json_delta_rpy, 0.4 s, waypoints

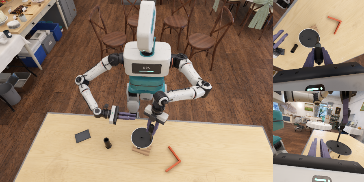R 401 -77 980, 1 99 -12, 100 -1 1, 14. L 550 44 1078, 27 -16 -95, 50 87 0, 30. Base. Camera 1013 21 2026, -63 -7 -77, -8 100 -3

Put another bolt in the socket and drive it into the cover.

{"right": {"position": {"x": 0.8, "y": 0.1, "z": -0.4}}, "left": {"position": {"x": 0.4, "y": 1.1, "z": -7.1}, "rotation": {"roll": 0.5, "pitch": 0.2, "yaw": 0.0}, "grip": 0.00}}
